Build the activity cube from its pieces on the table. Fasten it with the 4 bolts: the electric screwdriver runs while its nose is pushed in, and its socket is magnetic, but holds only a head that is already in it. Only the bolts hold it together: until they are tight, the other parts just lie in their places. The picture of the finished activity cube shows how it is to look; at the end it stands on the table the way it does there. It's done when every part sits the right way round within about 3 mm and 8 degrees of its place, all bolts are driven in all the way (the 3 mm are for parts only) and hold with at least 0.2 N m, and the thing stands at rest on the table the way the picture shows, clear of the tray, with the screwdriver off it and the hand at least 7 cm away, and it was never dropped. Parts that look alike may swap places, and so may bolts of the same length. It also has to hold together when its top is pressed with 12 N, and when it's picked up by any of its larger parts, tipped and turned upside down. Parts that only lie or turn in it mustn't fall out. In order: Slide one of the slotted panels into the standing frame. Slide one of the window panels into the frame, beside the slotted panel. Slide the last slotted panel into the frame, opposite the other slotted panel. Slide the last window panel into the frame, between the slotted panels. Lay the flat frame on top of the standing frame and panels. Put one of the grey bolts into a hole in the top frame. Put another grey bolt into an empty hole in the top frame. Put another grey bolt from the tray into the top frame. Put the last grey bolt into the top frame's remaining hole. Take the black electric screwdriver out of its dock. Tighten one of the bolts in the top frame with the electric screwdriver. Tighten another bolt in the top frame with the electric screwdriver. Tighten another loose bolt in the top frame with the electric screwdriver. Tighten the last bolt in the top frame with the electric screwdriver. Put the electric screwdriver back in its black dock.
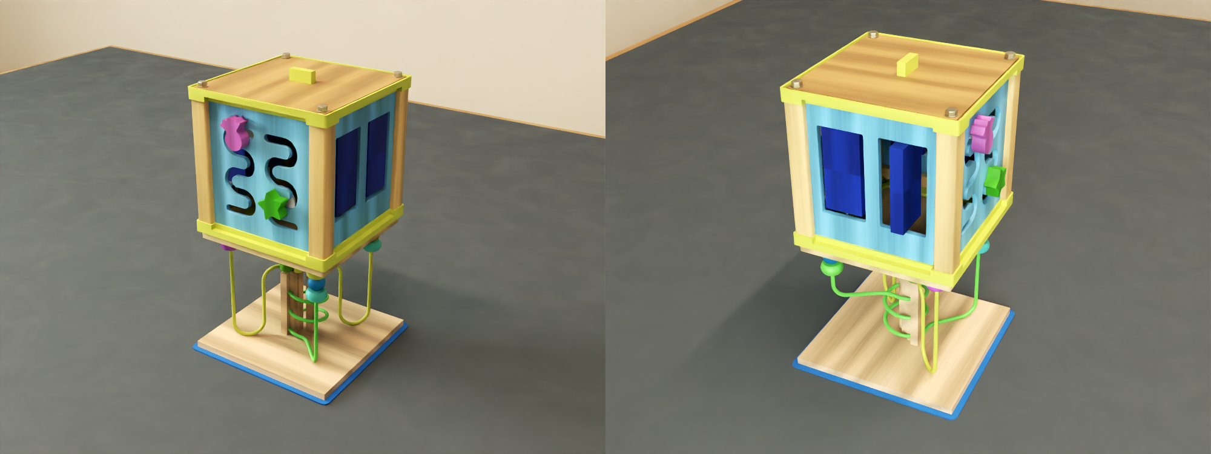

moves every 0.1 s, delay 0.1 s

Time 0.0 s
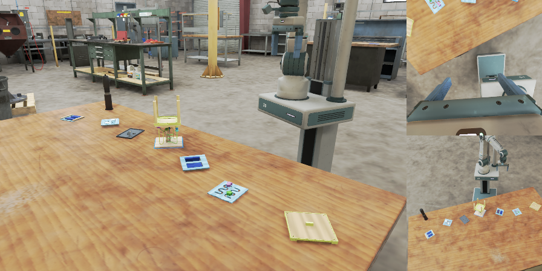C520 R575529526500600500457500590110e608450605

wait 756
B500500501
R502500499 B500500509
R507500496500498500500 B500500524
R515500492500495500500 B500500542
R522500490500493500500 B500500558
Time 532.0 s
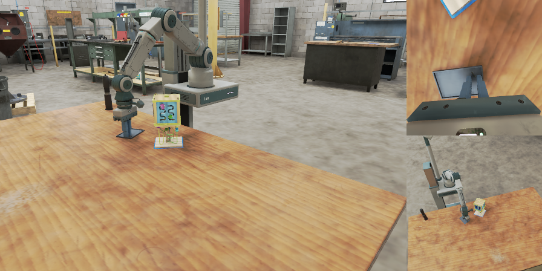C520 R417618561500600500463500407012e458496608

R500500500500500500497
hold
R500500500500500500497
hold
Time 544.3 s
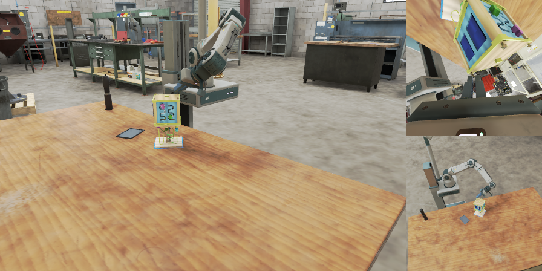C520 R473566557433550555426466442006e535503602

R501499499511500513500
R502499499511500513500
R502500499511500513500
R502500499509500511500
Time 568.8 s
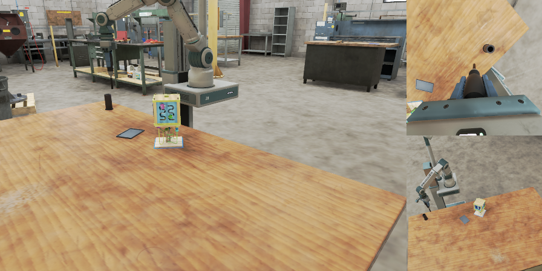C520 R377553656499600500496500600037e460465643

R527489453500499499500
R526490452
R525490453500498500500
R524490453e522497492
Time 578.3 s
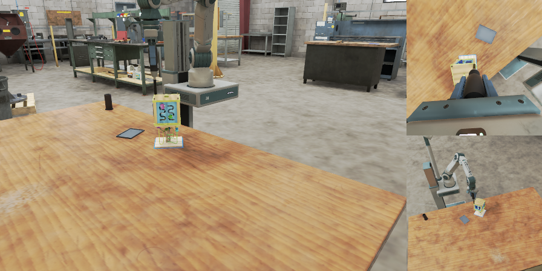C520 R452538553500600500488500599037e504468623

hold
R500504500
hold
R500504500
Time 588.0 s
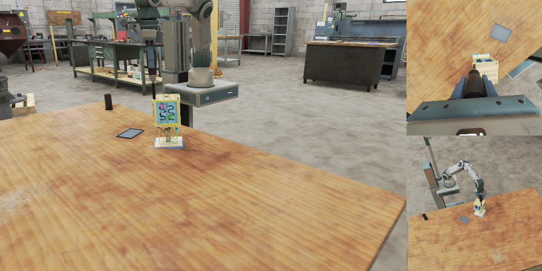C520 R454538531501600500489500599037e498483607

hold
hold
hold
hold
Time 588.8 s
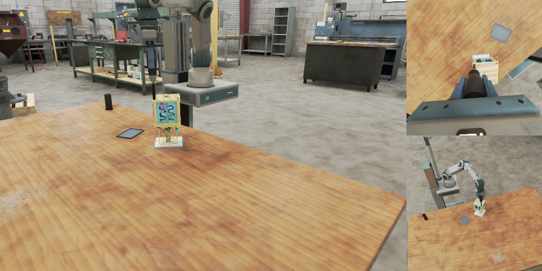C520 R454539531500600500489500599037e498483606

hold
hold
R501505499
hold
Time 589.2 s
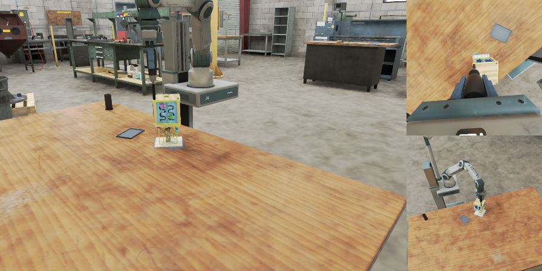C520 R454539531500600500489500599037e498483607

hold
hold
hold
hold
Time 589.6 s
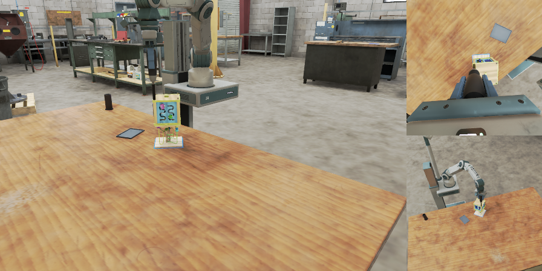C520 R454539531500600500489500599037e498483606

R500504500
hold
R500505500
hold
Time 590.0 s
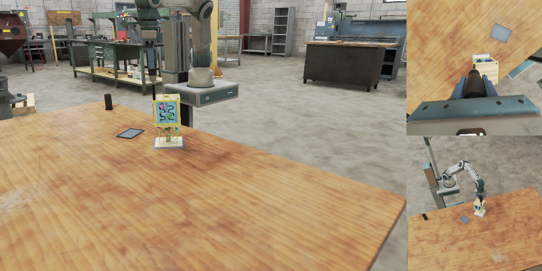C520 R454539531500600500488500599037e498483606

hold
hold
hold
hold
hold
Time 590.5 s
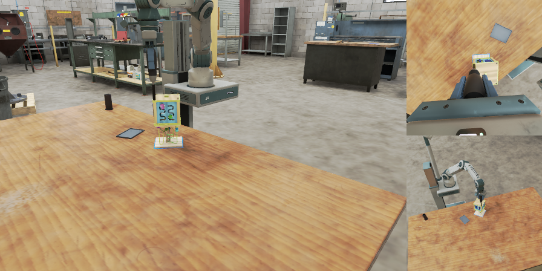C520 R454539531500600500489500599037e498483606

hold
hold
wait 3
R502503501500500502500
R505501502500500505500
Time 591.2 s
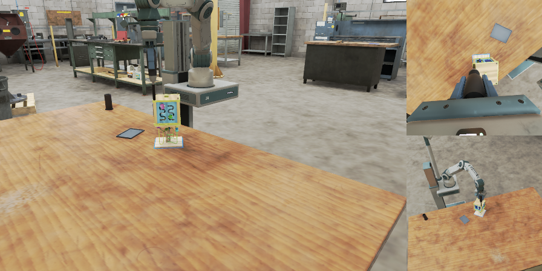C520 R454539531500600500489500599037e499483607

R510501502500500510500
R515503502500500514500
R519505502499500518500
R521506502499500519500
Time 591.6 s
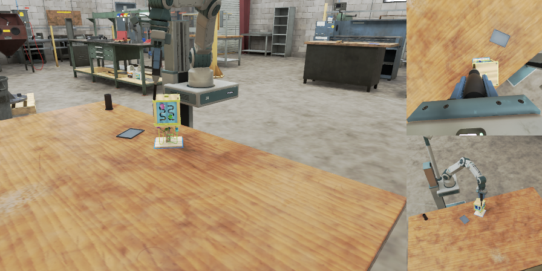C520 R459539531484599498489500599037e507481609

R520507501499500518500
R518508501499500516500
R514504501499500511500
R509498501500500505500
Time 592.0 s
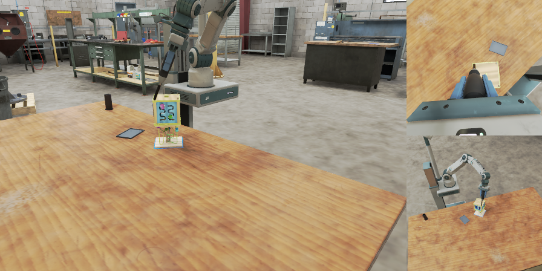C520 R467541532459591496489499599037e524481614

R505489500501500497500
R502478500501500491500
R504478500501500487500
R506486501501500485500
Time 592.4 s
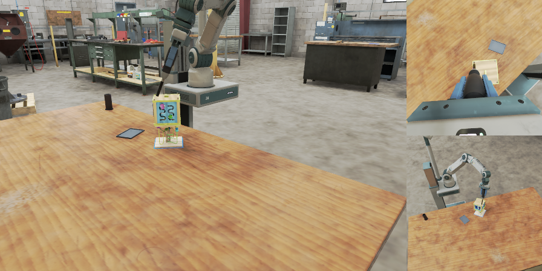C520 R469534532467594497489499599037e522479615

R509494501501500485500
R510495502501500485500
R510497502501500485500
R508500502501500484500
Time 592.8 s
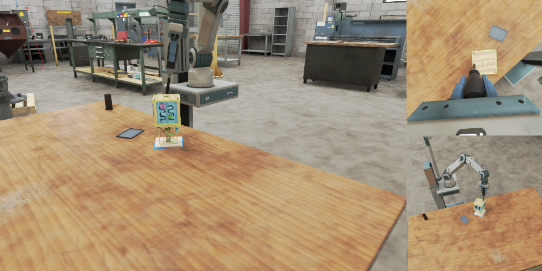C520 R473533532485599499489500599037e516477614

R507503501501500487500
R506504501501500493500
R506504500500500497500
hold
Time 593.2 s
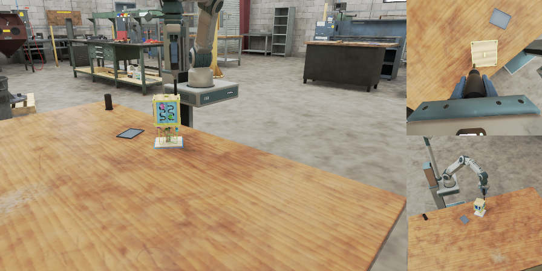C520 R475534533500600500489500599037e510477613

hold
hold
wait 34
R500500501
R502502502
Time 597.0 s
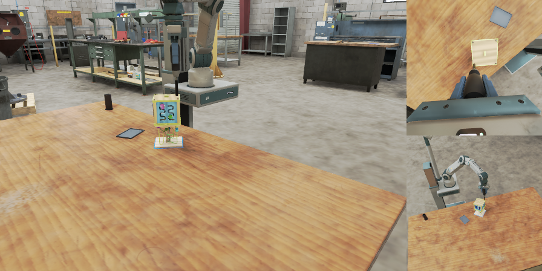C520 R476535533501600500489500599037e510477613

R503504502
R503503501
R501503500
R501503500
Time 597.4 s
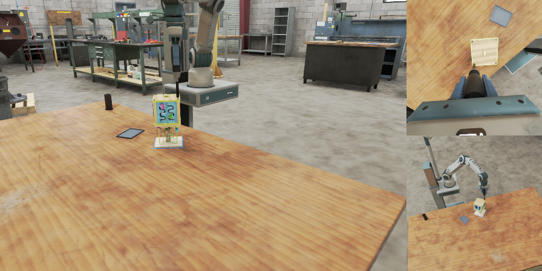C520 R477536533501600500489500599037e511477614

R501503501
R500505501
R500506501
R500507500
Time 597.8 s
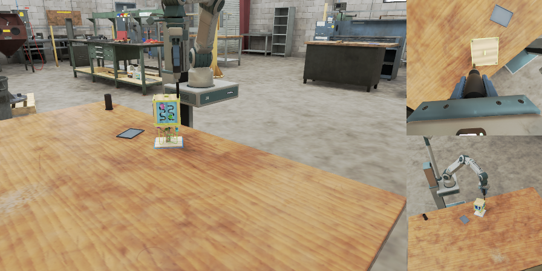C520 R477537533500600499489501599037e512476614

R500507500
hold
hold
R501505500
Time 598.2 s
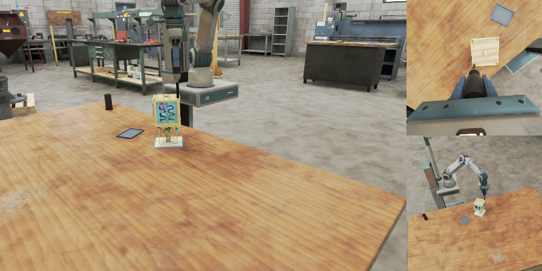C520 R477538533501600499489501599037e512477614

hold
hold
hold
hold
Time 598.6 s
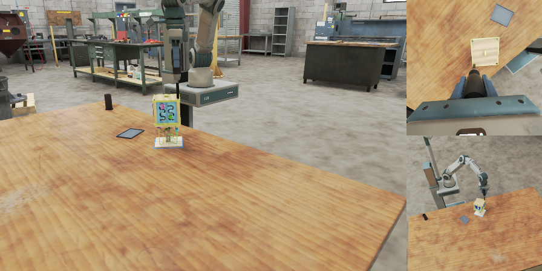C520 R477538533501600499489501599037e512477614

R500505500
R500505499
hold
hold
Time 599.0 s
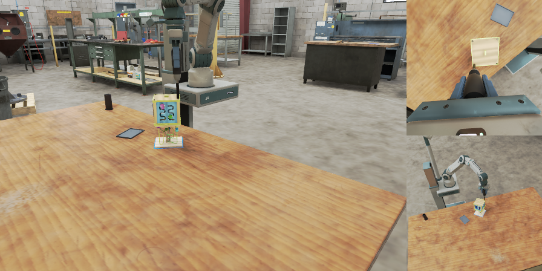C520 R477538533501600499489501599037e512477614

R500505500
hold
R500505500
hold
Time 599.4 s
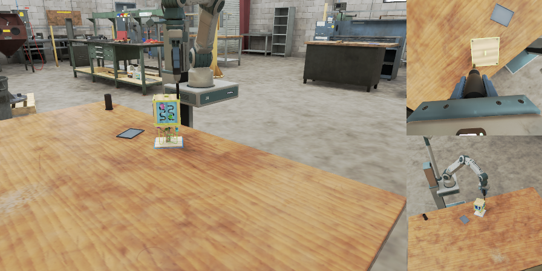C520 R477538533501600499489501599037e512477613

hold
R500505499
hold
hold
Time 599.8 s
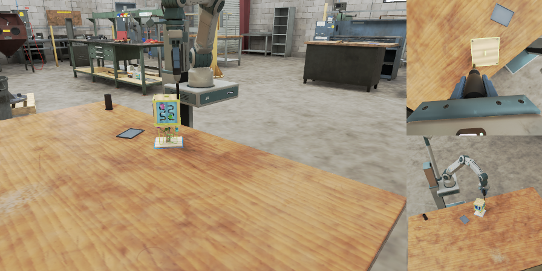C520 R477539533501600499488501599037e512477613

hold
R500505500
hold
hold
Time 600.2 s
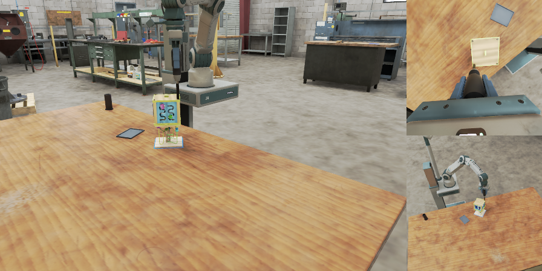C520 R477539533501600499489501599037e512477613

R501505500
hold
R500505500
hold
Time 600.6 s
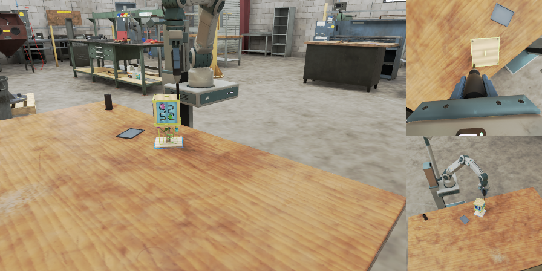C520 R477539533501600499489501599037e512477613

hold
hold
hold
hold
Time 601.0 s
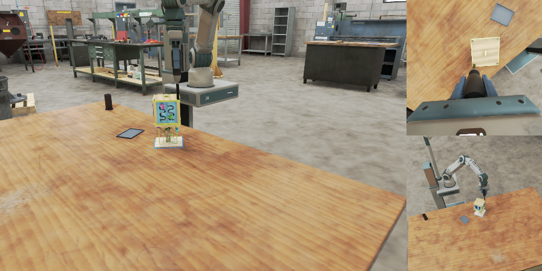C520 R477539533501600499488501599037e512477613

hold
hold
hold
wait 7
R500503503498500500500
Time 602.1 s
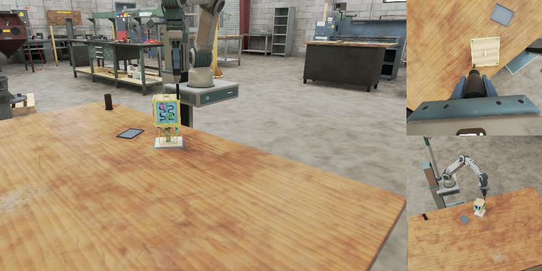C520 R477539533501600499488501599037e512477613

R500501507494500500500
R499501513489500500500
R497503518485500499500
R497505520483500498500
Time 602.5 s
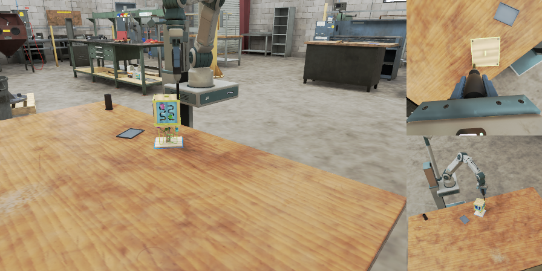C520 R477539536501599487488513599037e513472620

R498506520482500498500
R499507519484500499500
R499507517486500499500
R499502512492500499500
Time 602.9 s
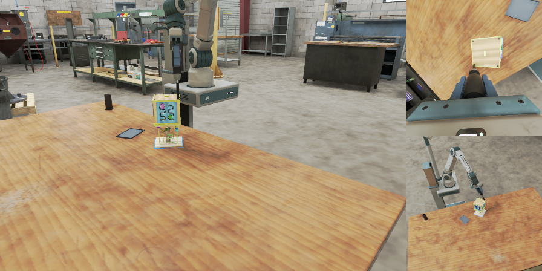C520 R476541545503592461489539591037e511459640

R500495507
R500484503506500501500
R499475502511500501500e509505492
R497478505514500501500
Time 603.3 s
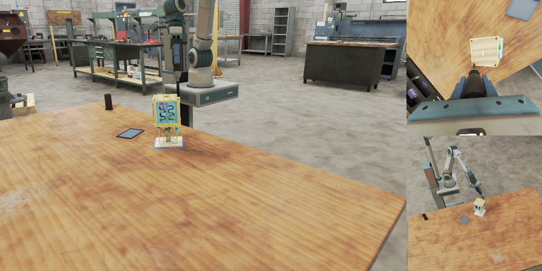C520 R476537548504592461489539591037e508456646

R497488506515500501500
R497495509515500502500
R497497510515500502500
R497499510515500501500
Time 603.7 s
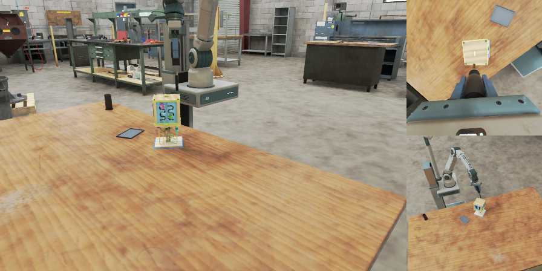C520 R475533551502598482488519598037e512459640

R496500509515500501500
R497503508511500501500
R499504508
R500502506502500500500
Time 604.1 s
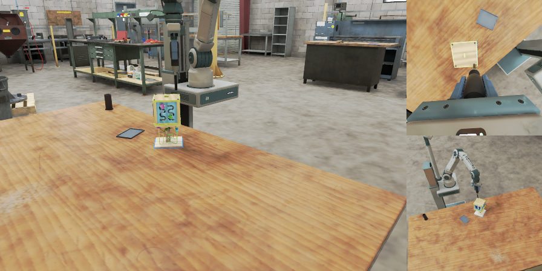C520 R473534554500600499488501599037e513463632

hold
R500500499500500500500
R500500500
hold
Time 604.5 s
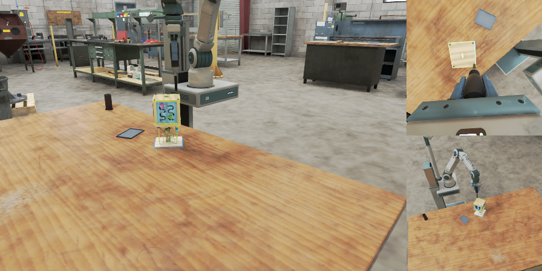C520 R473534555500600500488500599037e513463632

hold
hold
hold
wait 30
R503501500
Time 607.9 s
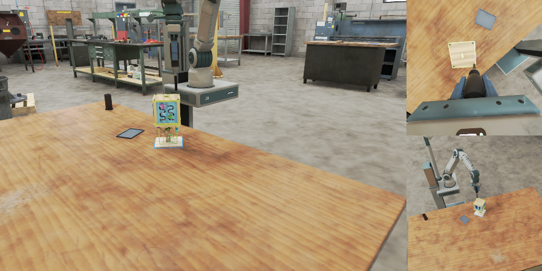C520 R473534555500600500488500599037e513463632

R505504500
R505505501
R502503501
R500502501
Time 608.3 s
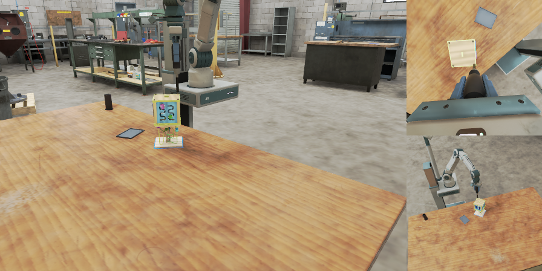C520 R475536555500600500488500599037e514463633

R500503501
R501504501
R501505500
R501507500
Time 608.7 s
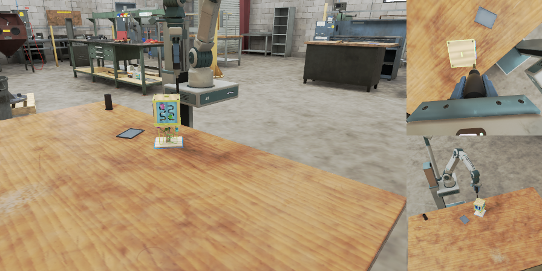C520 R475537556500600499488501599037e514463633

R500506500
R500505501
hold
hold
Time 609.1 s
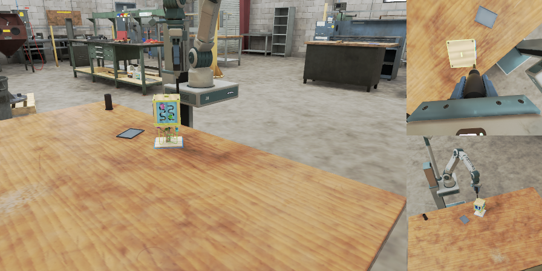C520 R475538556500600499488501599037e514463632

R500504500
hold
hold
hold
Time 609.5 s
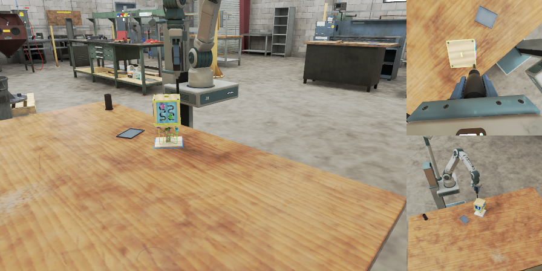C520 R475538556500600499488501599037e514463632

R500504500
hold
R500505500
hold
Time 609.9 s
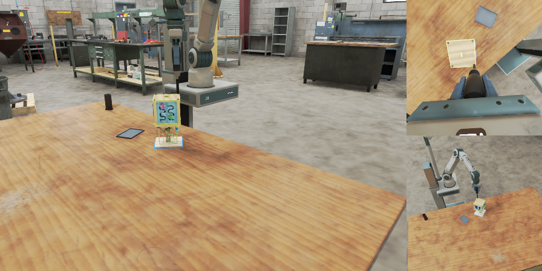C520 R475538555500600500488500599037e514463632

hold
hold
hold
hold
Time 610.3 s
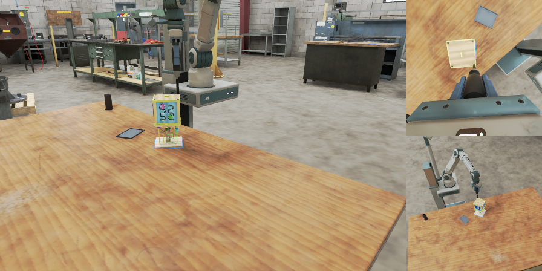C520 R475539556500600500488500599037e514464632

hold
hold
hold
hold
